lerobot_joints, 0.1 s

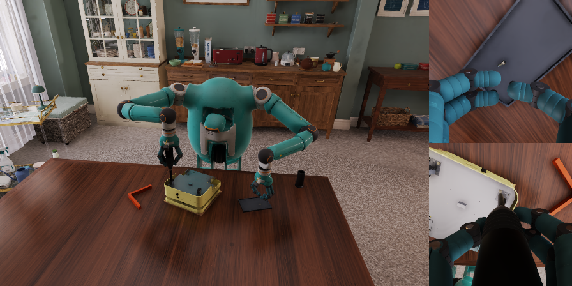R joints 77 60 -56 108 -90 99 -32, 434 -197 232, 0 -2 -100, 9 -100 2, 21, tips 0 -19 146, 12 22 146, -12 16 146. L joints 51 58 -55 106 69 -86 110, 412 243 46, 0 0 -100, -57 -82 0, 7, tips 0 16 128, 12 -8 129, -12 -9 130. Torso joints 486. Base. Camera 1551 108 922, -89 -8 -46, -9 100 1
{"right_j1.pos": 77.3, "right_j2.pos": 60.3, "right_j3.pos": -56.1, "right_j4.pos": 107.9, "right_j5.pos": -90.1, "right_j6.pos": 99.1, "right_j7.pos": -31.7, "right_grip.pos": 17, "right_thumb_x.pos": 0.0, "right_thumb_y.pos": -19.3, "right_thumb_z.pos": 145.5, "right_index_x.pos": 11.5, "right_index_y.pos": 21.8, "right_index_z.pos": 146.2, "right_middle_x.pos": -11.5, "right_middle_y.pos": 16.4, "right_middle_z.pos": 146.4, "left_j1.pos": 51.2, "left_j2.pos": 57.9, "left_j3.pos": -55.0, "left_j4.pos": 106.2, "left_j5.pos": 68.5, "left_j6.pos": -85.7, "left_j7.pos": 109.7, "left_grip.pos": 5, "left_thumb_x.pos": 0.0, "left_thumb_y.pos": 15.5, "left_thumb_z.pos": 128.2, "left_index_x.pos": 11.5, "left_index_y.pos": -7.9, "left_index_z.pos": 129.3, "left_middle_x.pos": -11.5, "left_middle_y.pos": -8.6, "left_middle_z.pos": 129.8, "t1.pos": 485.8, "forward.pos": 0.0, "left.pos": 0.0, "turn_left.pos": 0.0}

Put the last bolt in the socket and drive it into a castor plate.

{"right_j1.pos": 77.4, "right_j2.pos": 60.3, "right_j3.pos": -56.0, "right_j4.pos": 107.9, "right_j5.pos": -90.1, "right_j6.pos": 99.2, "right_j7.pos": -31.7, "right_grip.pos": 5, "right_thumb_x.pos": 0.0, "right_thumb_y.pos": 10.7, "right_thumb_z.pos": 129.6, "right_index_x.pos": 11.5, "right_index_y.pos": -7.7, "right_index_z.pos": 131.4, "right_middle_x.pos": -11.5, "right_middle_y.pos": -3.3, "right_middle_z.pos": 137.5, "left_j1.pos": 51.1, "left_j2.pos": 57.9, "left_j3.pos": -55.1, "left_j4.pos": 106.1, "left_j5.pos": 68.5, "left_j6.pos": -85.6, "left_j7.pos": 109.4, "left_grip.pos": 5, "left_thumb_x.pos": 0.0, "left_thumb_y.pos": 15.0, "left_thumb_z.pos": 128.1, "left_index_x.pos": 11.5, "left_index_y.pos": -8.4, "left_index_z.pos": 129.4, "left_middle_x.pos": -11.5, "left_middle_y.pos": -8.5, "left_middle_z.pos": 129.8, "t1.pos": 485.9, "forward.pos": -0.1, "left.pos": 0.1, "turn_left.pos": 0.0}
